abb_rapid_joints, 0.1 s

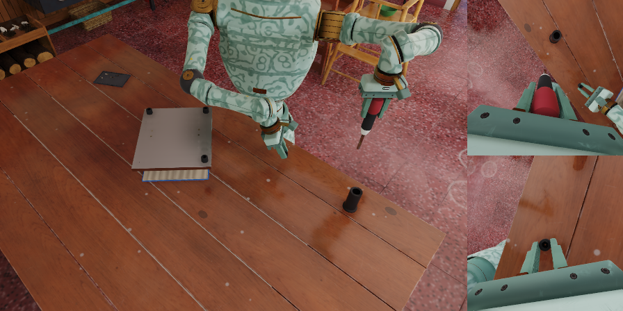R joints 77 -1 -83 80 -132 81 -38, 455 161 45, -2 42 -91, 100 5 0, 22. L joints 132 68 -100 99 -126 134 -3, 473 400 304, 0 0 -100, 25 -97 0, 37. Torso joints 244. Base. Camera 1325 224 972, -64 -19 -74, -27 96 -1
T_ROB_R: MoveAbsJ [77.4,-1.4,-83.2,79.5,-132.2,80.6,-37.9], vmax, fine, tool0;
T_ROB_R: g_MoveTo 22.1;
T_ROB_L: MoveAbsJ [131.6,68.1,-99.9,98.7,-125.6,133.6,-3.2], vmax, fine, tool0;
T_ROB_L: g_MoveTo 37.4;
Set_torso [243.8];
Set_base [0.0,0.0,0.0];

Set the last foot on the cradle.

T_ROB_R: MoveAbsJ [78.3,1.3,-82.9,82.8,-132.7,81.8,-35.6], vmax, fine, tool0;
T_ROB_R: g_MoveTo 19.8;
T_ROB_L: MoveAbsJ [131.8,68.0,-99.9,98.6,-125.6,133.8,-3.3], vmax, fine, tool0;
T_ROB_L: g_MoveTo 0.0;
